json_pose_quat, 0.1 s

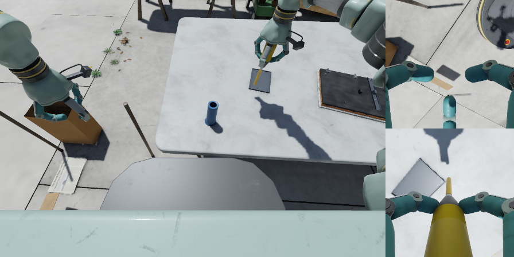R 635 -265 932, 0 1 -100, 3 100 1, 28, tips 0 -23 131, 18 10 132, -19 10 132. L 386 344 940, 0 0 -100, -47 -88 0, 44, tips 0 30 132, 26 -15 133, -26 -15 133. Base. Head 0 59. Camera 94 2 1341, 52 0 -86, 0 -100 0
{"right": {"position": [0.635, -0.265, 0.932], "rotation": [0.001, -0.013, -1.000, -0.006], "gripper": 0.028, "thumb": [0.000, -0.023, 0.131], "index": [0.018, 0.010, 0.132], "middle": [-0.019, 0.010, 0.132]}, "left": {"position": [0.386, 0.344, 0.940], "rotation": [0.000, 0.970, -0.241, -0.001], "gripper": 0.044, "thumb": [0.000, 0.030, 0.132], "index": [0.026, -0.015, 0.133], "middle": [-0.026, -0.015, 0.133]}, "base": [0.000, 0.000, 0.000], "head": [0.001, 1.021]}

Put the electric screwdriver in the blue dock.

{"right": {"position": [0.635, -0.264, 0.933], "gripper": 0.013, "thumb": [-0.001, -0.002, 0.117], "index": [-0.003, -0.001, 0.116], "middle": [0.007, -0.007, 0.107]}, "left": {"middle": [-0.025, -0.015, 0.133]}, "head": [0.002, 1.021]}
